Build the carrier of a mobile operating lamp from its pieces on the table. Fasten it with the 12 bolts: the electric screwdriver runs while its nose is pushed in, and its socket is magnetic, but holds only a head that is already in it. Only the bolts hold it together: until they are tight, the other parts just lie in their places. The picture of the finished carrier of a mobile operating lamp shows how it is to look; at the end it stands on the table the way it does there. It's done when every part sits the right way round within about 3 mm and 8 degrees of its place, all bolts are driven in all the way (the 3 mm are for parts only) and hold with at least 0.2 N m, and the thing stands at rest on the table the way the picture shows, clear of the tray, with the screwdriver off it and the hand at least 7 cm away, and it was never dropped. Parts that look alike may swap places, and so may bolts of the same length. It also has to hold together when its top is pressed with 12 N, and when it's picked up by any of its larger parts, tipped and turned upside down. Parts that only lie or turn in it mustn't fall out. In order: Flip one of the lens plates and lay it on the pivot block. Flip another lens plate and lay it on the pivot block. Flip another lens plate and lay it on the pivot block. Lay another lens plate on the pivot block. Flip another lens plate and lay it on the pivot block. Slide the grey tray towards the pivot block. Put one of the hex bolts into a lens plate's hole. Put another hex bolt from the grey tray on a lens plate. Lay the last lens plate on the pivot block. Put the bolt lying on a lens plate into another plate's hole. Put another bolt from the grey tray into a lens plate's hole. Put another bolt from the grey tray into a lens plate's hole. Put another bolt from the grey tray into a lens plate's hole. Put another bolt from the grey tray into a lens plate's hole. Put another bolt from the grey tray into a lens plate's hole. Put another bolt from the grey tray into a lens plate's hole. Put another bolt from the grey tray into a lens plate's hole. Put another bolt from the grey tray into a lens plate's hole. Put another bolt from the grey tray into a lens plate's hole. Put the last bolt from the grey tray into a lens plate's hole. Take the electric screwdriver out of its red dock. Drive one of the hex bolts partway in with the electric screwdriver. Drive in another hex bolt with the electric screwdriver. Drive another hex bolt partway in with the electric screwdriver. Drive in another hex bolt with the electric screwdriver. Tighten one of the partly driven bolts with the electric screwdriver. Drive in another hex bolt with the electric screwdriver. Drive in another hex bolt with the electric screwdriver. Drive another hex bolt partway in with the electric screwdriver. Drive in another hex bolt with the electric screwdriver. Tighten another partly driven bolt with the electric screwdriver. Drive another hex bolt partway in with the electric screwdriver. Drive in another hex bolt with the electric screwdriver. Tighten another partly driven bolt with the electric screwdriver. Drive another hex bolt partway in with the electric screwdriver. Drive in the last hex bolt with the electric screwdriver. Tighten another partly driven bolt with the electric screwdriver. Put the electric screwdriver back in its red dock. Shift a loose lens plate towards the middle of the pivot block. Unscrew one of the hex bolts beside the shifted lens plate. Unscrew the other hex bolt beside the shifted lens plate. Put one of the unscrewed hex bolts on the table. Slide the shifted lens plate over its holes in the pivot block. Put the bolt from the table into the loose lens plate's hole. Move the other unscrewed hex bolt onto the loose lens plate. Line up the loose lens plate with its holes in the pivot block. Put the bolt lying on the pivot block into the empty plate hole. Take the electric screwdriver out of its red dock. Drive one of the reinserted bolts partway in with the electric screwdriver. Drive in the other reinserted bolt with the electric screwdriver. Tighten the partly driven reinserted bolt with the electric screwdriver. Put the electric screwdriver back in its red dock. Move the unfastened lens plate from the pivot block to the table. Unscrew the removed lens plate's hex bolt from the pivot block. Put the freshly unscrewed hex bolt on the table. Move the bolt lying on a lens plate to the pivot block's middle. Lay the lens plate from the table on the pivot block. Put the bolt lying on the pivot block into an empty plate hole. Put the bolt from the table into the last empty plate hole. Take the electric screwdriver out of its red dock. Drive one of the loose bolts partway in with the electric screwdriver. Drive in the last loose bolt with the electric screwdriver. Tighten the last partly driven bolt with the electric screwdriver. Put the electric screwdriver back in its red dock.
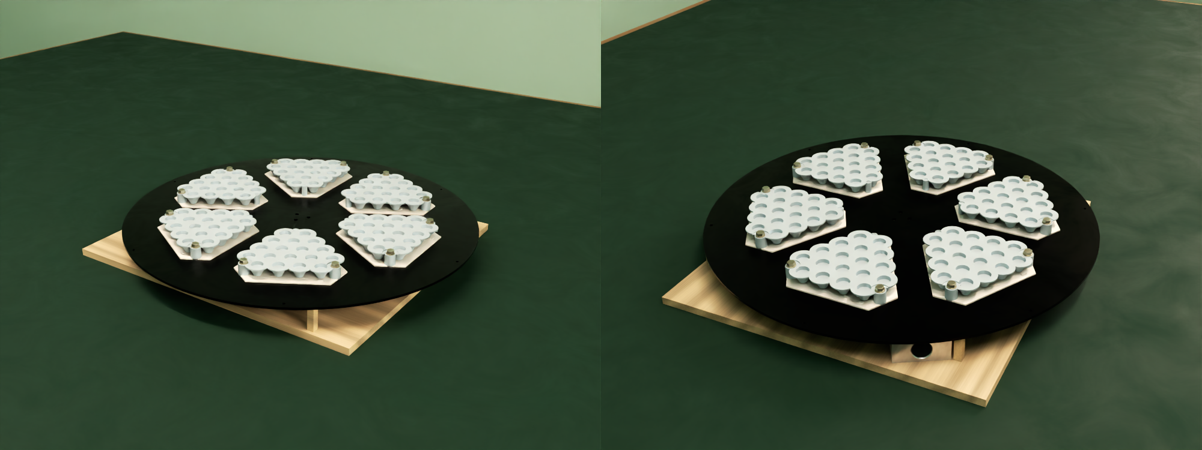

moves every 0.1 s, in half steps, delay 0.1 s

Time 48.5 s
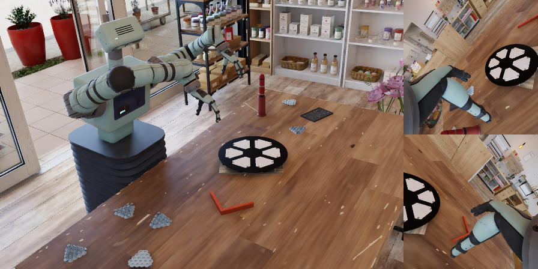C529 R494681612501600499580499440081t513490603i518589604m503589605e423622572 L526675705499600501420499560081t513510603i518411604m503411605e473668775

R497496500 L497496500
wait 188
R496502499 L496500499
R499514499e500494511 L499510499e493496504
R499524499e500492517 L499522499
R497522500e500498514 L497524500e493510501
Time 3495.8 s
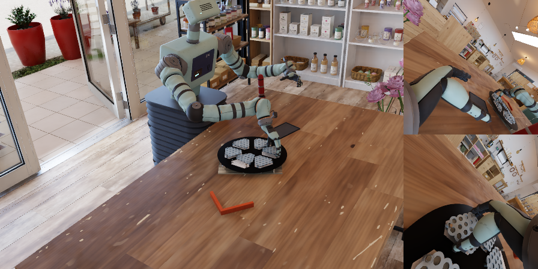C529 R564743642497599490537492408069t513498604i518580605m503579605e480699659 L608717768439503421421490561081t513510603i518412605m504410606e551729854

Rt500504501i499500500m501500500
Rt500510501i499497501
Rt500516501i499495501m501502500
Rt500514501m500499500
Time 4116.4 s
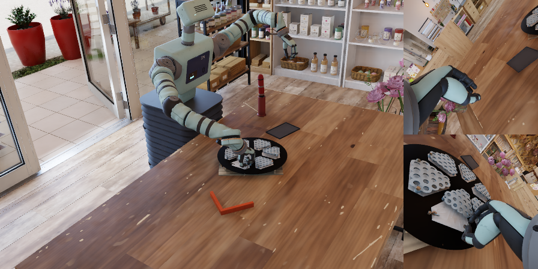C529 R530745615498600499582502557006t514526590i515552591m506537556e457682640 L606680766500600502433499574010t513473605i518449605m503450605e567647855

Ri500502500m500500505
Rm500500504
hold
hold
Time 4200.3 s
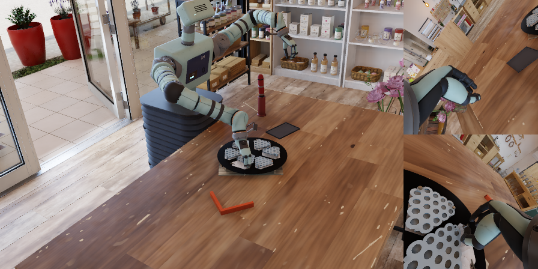C529 R532744615501600502513502401006t515526591i515553591m506536562e460665639 L606680766500600502433499574010t513473605i518449605m503450605e567647855

R500498503i500495500
Rt500503500i500495500
Ri501495500
Rt500502500i501495500
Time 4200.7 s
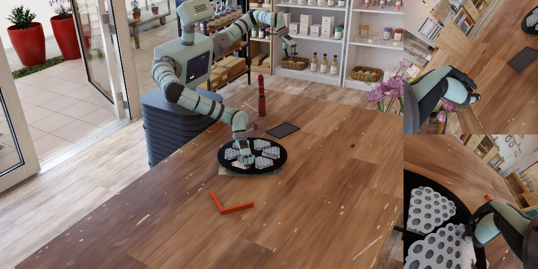C529 R532744615501600502513502401000t515530591i515547592m506536562e461665639 L606680766500600502433499574010t513473605i518449605m503450605e567647855

Rt500503500i500500499
Rt500504500
Rt500502499i500501499
Ri500496499
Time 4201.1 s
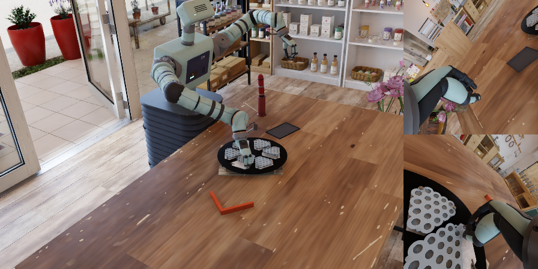C529 R532744615501600502513502401000t515533591i515547592m506536562e461665639 L606680766500600502433499574010t513473605i518449605m503450605e567647855

Rt501502498i501494498m500500498
Rm500500497
hold
Rm500500497
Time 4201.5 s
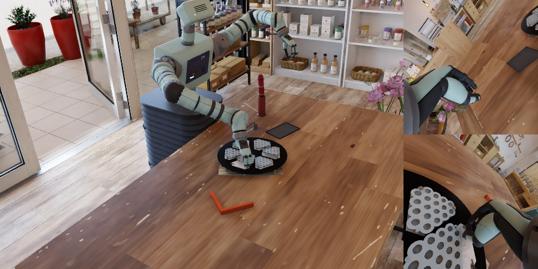C529 R532744615501600502513502401000t515532591i516546592m506536559e461665639 L606680766500600502433499574010t513473605i518449605m503450605e567647855

Rm500500497
hold
R497500503m500500497
hold
R499498501500494500500
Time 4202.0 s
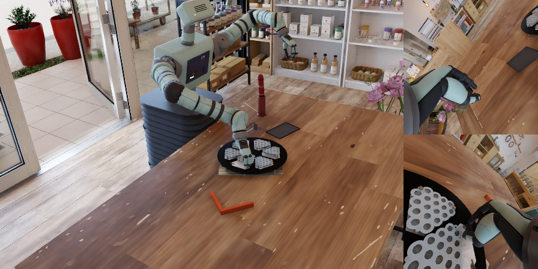C529 R532744615501600502513502401000t515532591i516546592m506536556e460665639 L606680766500600502433499574010t513473605i518449605m503450605e567647855

R499498501500484500500m500501499
R499498501500472500500
R499498501500458500500m500501499
R499498501500448500500
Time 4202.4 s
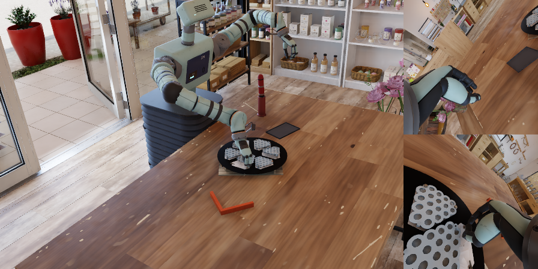C529 R532744615500600502529502404000t515532591i516546592m506537554e456665638 L606680766500600502433499574010t513473605i518449605m503450605e567647855

R497498500500446500500
R499498501500448500500
R499498501501448499500t500504498e482496498
R499498501501446499500
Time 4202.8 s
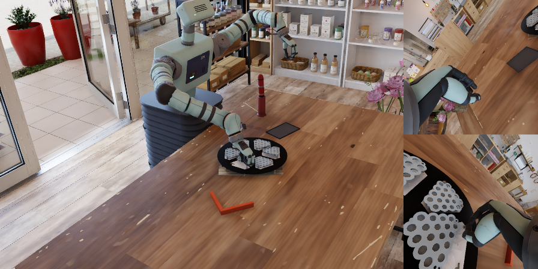C529 R532744616498600502564503424000t515532591i516546592m506538554e450665637 L606680766500600502433499574010t513473605i518449605m503450605e567647855

R497498503500446500500
R496498501500448500500
R497498500501448499500
R497498500501448499500
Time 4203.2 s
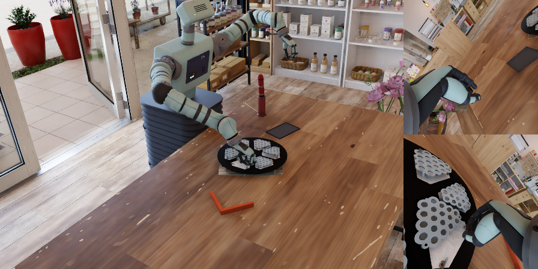C529 R531744616497600502590503456000t515532591i516546592m506538554e448664637 L606680766500600502433499574010t513473605i518449605m503450605e567647855

R499498499499448499500t500503498
R499498499500448500500
R499498499500446500500
R499498499501446499500t500504498
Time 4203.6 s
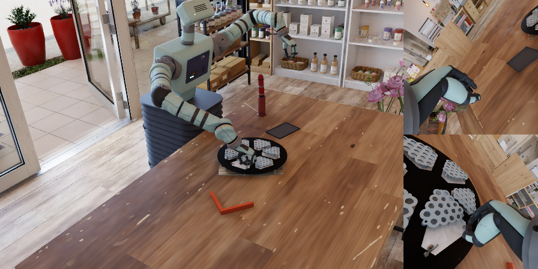C529 R530744615497600500600503494000t515531591i516545591m506538554e447671637 L605680766500600502433499574010t513473605i518449605m503450605e567647855

R499498501501446499500
R499498504501446499500
R499498504500448500500
R499498504500452500500
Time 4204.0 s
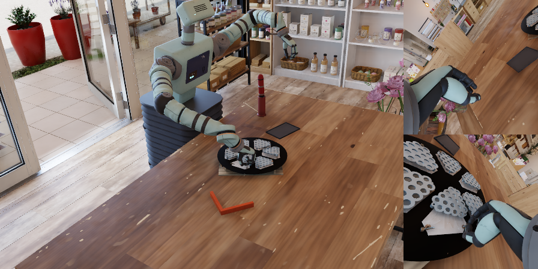C529 R530744615498600499594502535000t514531590i516545591m506537554e452679638 L606680766500600502433499574010t513473605i518449605m503450605e567647855

R499498504500462500500
R497498503500476500500
hold
hold
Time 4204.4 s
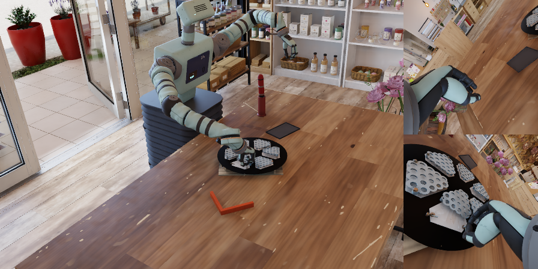C529 R530744615499600499582502557000t514531590i516545591m506537554e457682640 L606680766500600502433499574010t513473605i518449605m503450605e567647855

hold
hold
hold
hold
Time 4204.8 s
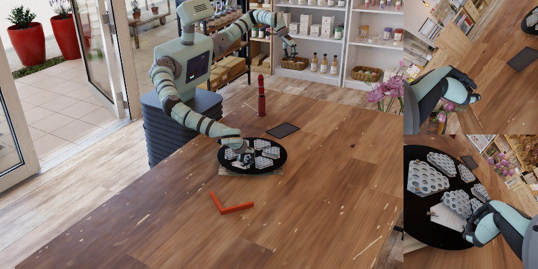C529 R530744615498600499582502557000t514532590i516545591m506537554e457682640 L606680766500600502433499574010t513473605i518449605m503450605e567647855

hold
Rt501501499i500499499m500500502
Rt500497500i499505500m500500505
Rt500494500i499509500
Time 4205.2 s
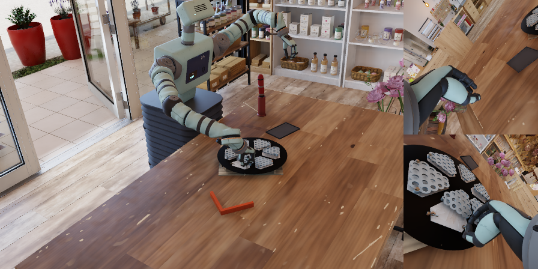C529 R530744615498600499582502557000t514532590i516545591m506537555e457682640 L606680766500600502433499574010t513473605i518449605m503450605e567647855

Rt500493500m499500505
Rt500495500m499500504
Rm500499504
hold
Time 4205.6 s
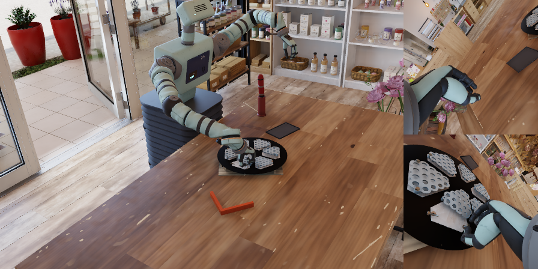C529 R530744615498600499582502557007t514525590i515553591m505537561e457682640 L606680766500600502433499574010t513473605i518449605m503450605e567647855

hold
hold
hold
hold
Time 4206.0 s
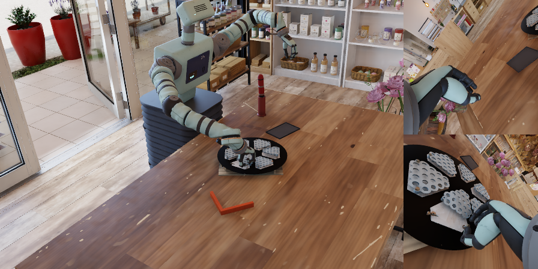C529 R530744615498600499582502557008t514525590i515554591m506536563e457682640 L606680766500600502433499574010t513473605i518449605m503450605e567647855

hold
hold
hold
hold
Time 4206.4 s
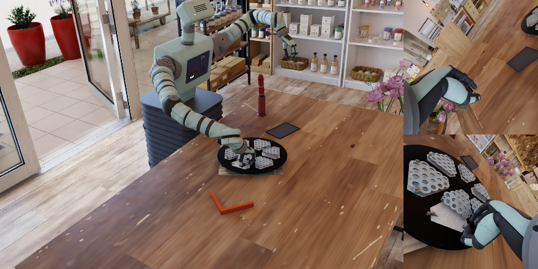C529 R530744615498600499582502557008t514525590i515554591m506536563e457682640 L606680766500600502433499574010t513473605i518449605m503450605e567647855

hold
hold
hold
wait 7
R499496501500504500500
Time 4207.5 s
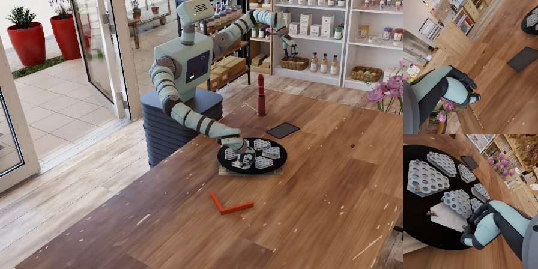C529 R530744615498600499582502557008t514525590i515554591m506536563e457682640 L606680766500600502433499574010t513473605i518449605m503450605e567647855

R499496501500520500500
R497498503500540500500
R496496501500562500500
R497496500500576500500
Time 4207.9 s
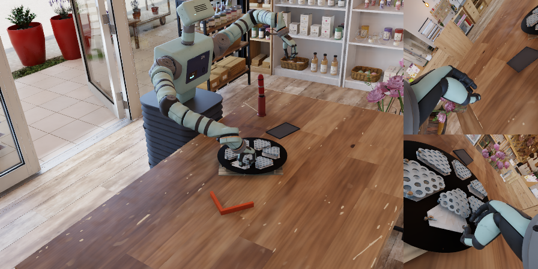C529 R530744615498600499593503537008t514525590i515554591m506536563e450678638 L606680766500600502433499574010t513473605i518449605m503450605e567647855

R497496500500580500500
R496496501500580500500
R497496503500578500500
R499496501500578500500
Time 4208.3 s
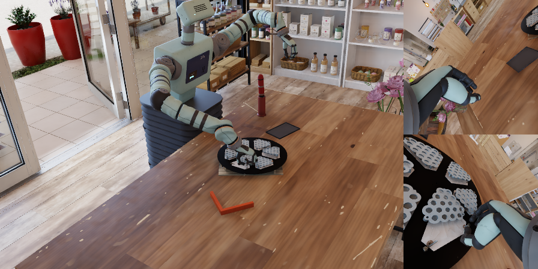C529 R530744616497600501597503477008t514525590i515554591m506536563e446667637 L605680766500600502433499574010t513473605i518449605m503450605e567647855

R499496501499580499500
R499494499499582499500
R499494499499582499500
R499496499499582501500
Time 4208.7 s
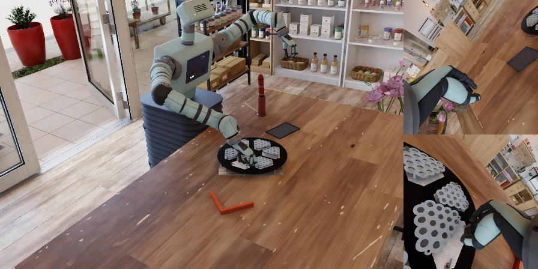C529 R531744616499600503567503425008t514525590i515554591m506536563e450666637 L605680766500600502433499574010t513473605i518449605m503450605e567647855

R500498500499582501500e558504508
R499498501499578501500
R499496501499564501500
R499494501499546501500
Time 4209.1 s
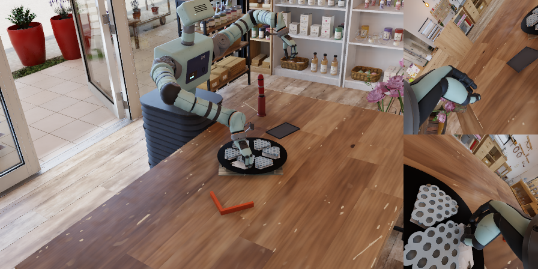C529 R532744615501600503514503401008t514525590i515554591m506536563e460667639 L606680766500600502433499574010t513473605i518449605m503450605e567647855

R497496503500522503500
R496496501500506503500
R497496500
hold
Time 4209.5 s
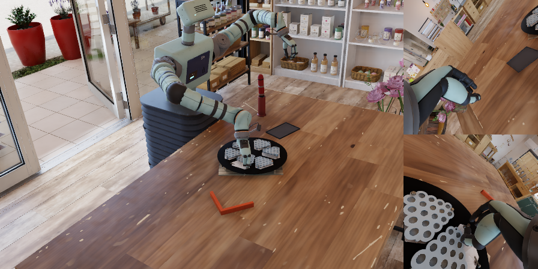C529 R532744615501600502498502400008t514525590i515554591m506536563e463667640 L605680766500600502433499574010t513473605i518449605m503450605e567647855

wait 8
Rt500502500i500498500
Rt500505500i500495500
R497498500
Ri500495500
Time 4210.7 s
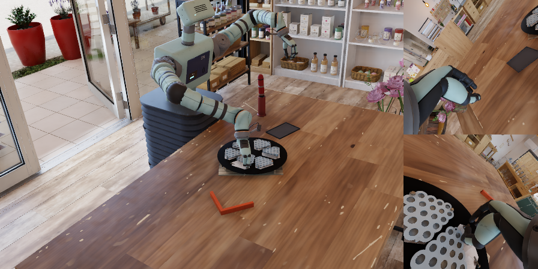C529 R532744615500600502499502400002t514528590i515550592m506536563e463667640 L606680766500600502433499574010t513473605i518449605m503450605e567647855

Ri500495500
Rt500502500i500495500
Rt500502500i501495500
Rt500503500
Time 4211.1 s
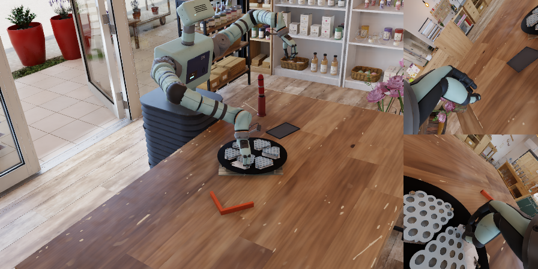C529 R532744615500600502499502400000t514531590i516545592m506536563e463667640 L606680766500600502433499574010t513473605i518449605m503450605e567647855

Rt500504500i500500499
Rt500500499i500498499
Rt501502498i501496498m500500498
Rt501503498i501494498m500500497
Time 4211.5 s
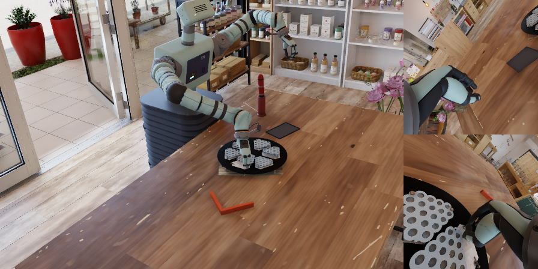C529 R532744615500600502499502400000t514531590i516545592m506536562e463667640 L606680766500600502433499574010t513473605i518449605m503450605e567647855

hold
Rm500500497
Ri501495497m500500497
R500500503
Rm500500497
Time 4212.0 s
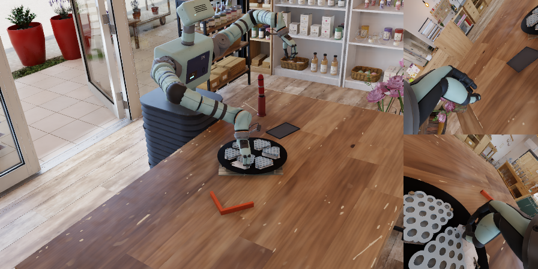C529 R532744615500600502498502400000t515531590i516545592m506536558e463667640 L606680766500600502433499574010t513473605i518449605m503450605e567647855

hold
Rm500500497
R497498503500490500500
R499498501500476500500m500501498
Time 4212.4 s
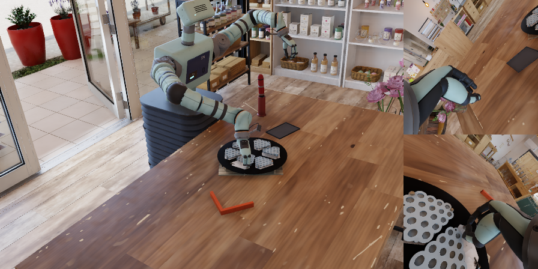C529 R532744615500600502501502400000t515531591i516545592m506536555e462667639 L606680766500600502433499574010t513473605i518449605m503450605e567647855

R499498501500462500500
R499498501499454499500
R499498501500450497500
R499498501501448499500
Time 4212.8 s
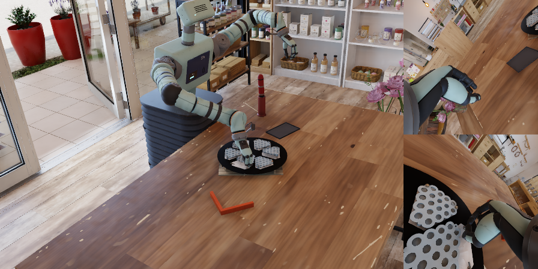C529 R532744615500600502534502406000t515531591i516545592m506537554e456667638 L606680766500600502433499574010t513473605i518449605m503450605e567647855

R496498501500448500500e475494497
R496498501500448500500
R496498501500448500500t500504498
R496498501501448499500
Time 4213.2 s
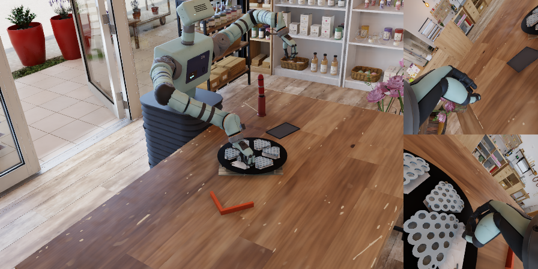C529 R532744616498600502568502426000t515531591i516545592m506537554e450666637 L606680766500600502433499574010t513473605i518449605m503450605e567647855

R497498503501446499500
R497498500500448500500
R497498500500448500500
R496500501500448500500
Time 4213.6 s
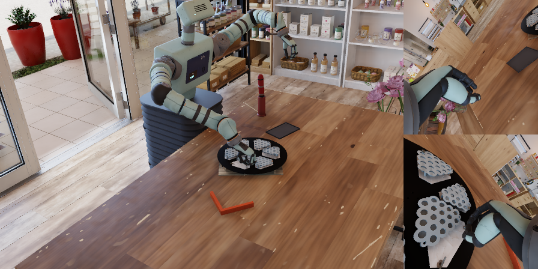C529 R531744616498600501591503459000t515531591i516545592m506537554e447666637 L606680766500600502433499574010t513473605i518449605m503450605e567647855

R497498500500448500500
R496498499501448499500
R496498501501448499500
R496498501500448500500
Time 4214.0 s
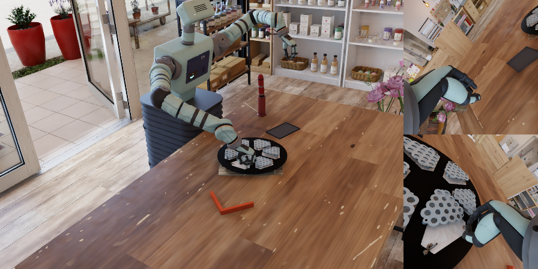C529 R530744616497600500600503497000t515531591i516545592m506537554e446672637 L606680766500600502433499574010t513473605i518449605m503450605e567647855

R497498500501448499500
R497498500501448499500
R499498501500448500500
R499500501500450500500
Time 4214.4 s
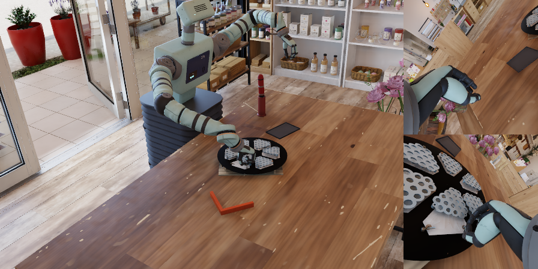C529 R530744615498600499593502537000t515531591i516545592m506537554e451679638 L606680766500600502433499574010t513473605i518449605m503450605e567647855

R497500503500460500500i500496498
R497500503500472500500
R496500501500486500500
R497500500500496500500t501504497
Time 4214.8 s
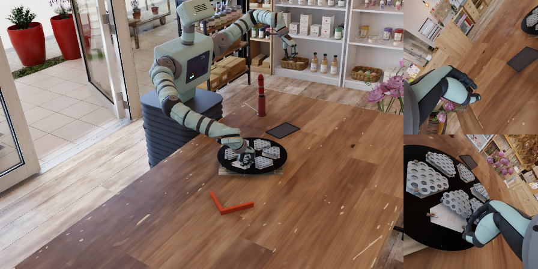C529 R530744615498600499582502557000t514531591i516545592m506537554e457682640 L606680766500600502433499574010t513473605i518449605m503450605e567647855

hold
hold
hold
hold
hold
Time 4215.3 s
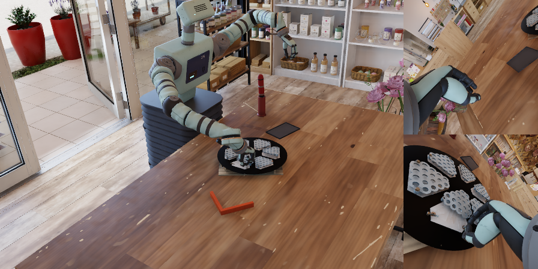C529 R530744615498600499582502557000t515531590i516544592m506537554e457682640 L606680766500600502433499574010t513473605i518449605m503450605e567647855

Rt500503499i500498499
Rt500501500i500499500
Rt500499500i500501500
Rt500498500i500502500
Rt500497500i500503500
Rt500496500i499503500
Rt500495500i499509500m500499503
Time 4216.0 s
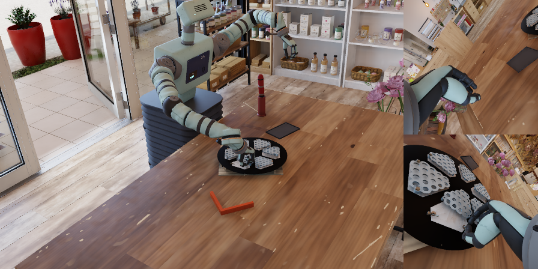C529 R530744615498600499582502557001t514529590i516547591m506537554e457682640 L606680766500600502433499574010t513473605i518449605m503450605e567647855

Rt500497500i499507500m500500505
Rm500500505
Rm500500505
Rm500500504
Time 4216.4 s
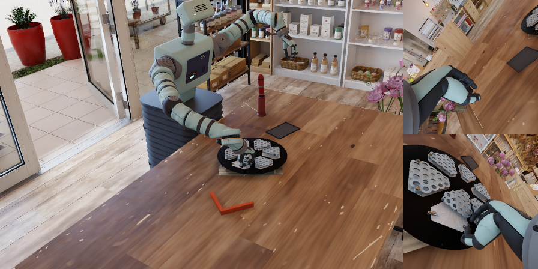C529 R530744615498600499582502557008t514525590i515554591m506537558e457682640 L606680766500600502433499574010t513473605i518449605m503450605e567647855

hold
hold
Rm500500501
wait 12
R497496503500504500500
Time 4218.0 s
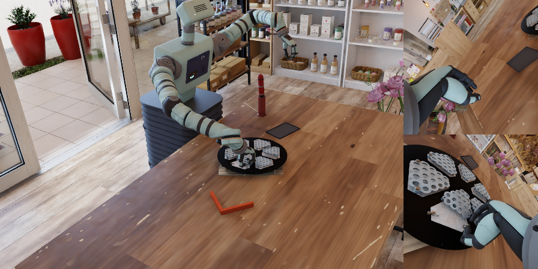C529 R530744615498600499582502557008t514525590i515554591m506537562e457682640 L606680766500600502433499574010t513473605i518449605m503450605e567647855

R497496503500518500500
R497496500500536500500
R497496500500558500500
R497496500500574500500
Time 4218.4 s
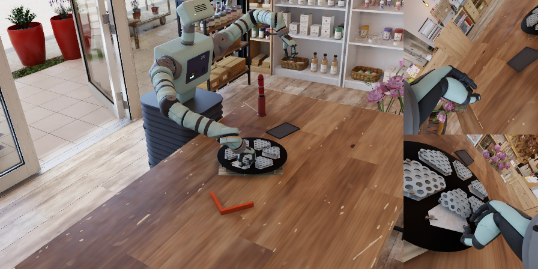C529 R530744615497600499592503539008t514525590i515554591m506537562e450679638 L606680766500600502433499574010t513473605i518449605m503450605e567647855

R497496500500580500500e472450491
R497498503500580500500
R497498503499578499500
R499494501499576499500
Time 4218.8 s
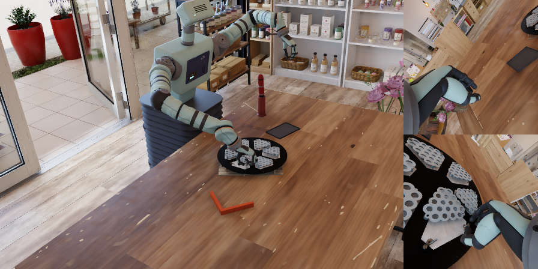C529 R530744615497600501598503479008t514525590i515554591m506537562e447667637 L605680766500600502433499574010t513473605i518449605m503450605e567647855

R497496503500578500500
R499496501500580500500
R499494499499580499500
R499494499497582500500
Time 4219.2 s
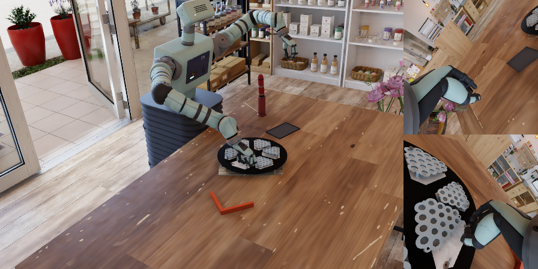C529 R531744616499600503569503428008t514525590i515554591m506537562e450665637 L605680766500600502433499574010t513473605i518449605m503450605e567647855

R500496500499582501500
R500496500499578501500e558504511
R499496501499564501500
R497496503499546501500
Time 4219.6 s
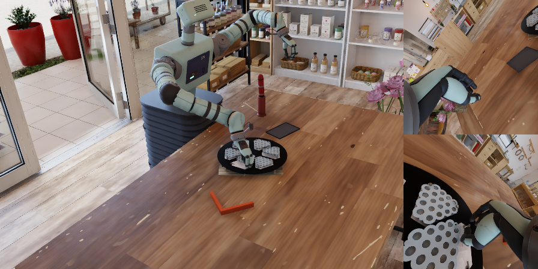C529 R532744615501600503518503402008t514525590i515554591m506537562e460666639 L606680766500600502433499574010t513473605i518449605m503450605e567647855

R497498503499524501500
R499496501499508501500
hold
hold
